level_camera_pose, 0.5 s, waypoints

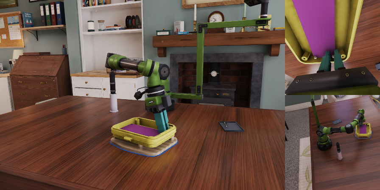R 69 284 781, 19 97 -12, 50 0 87, 15. Camera 343, 0 20 98, 100 2 0
R517571445519597488550500587015

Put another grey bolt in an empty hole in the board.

R521565449518598489547501588015
